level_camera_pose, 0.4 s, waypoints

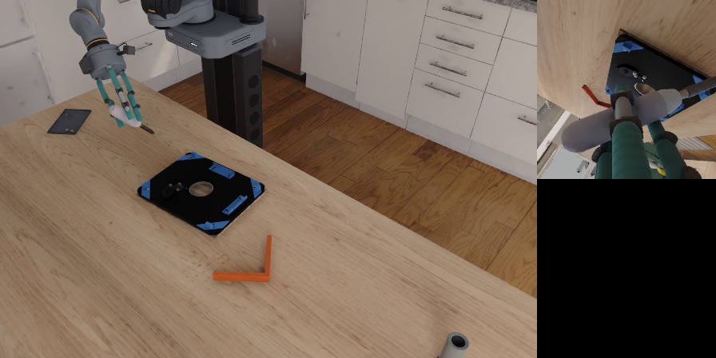R -387 705 1114, 40 68 -62, -28 73 62, 45. Base. Camera 1651, 0 64 77, 100 0 0
R403676529540568438472573562045 B500500500

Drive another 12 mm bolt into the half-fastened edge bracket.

R437675505561550439452585521030
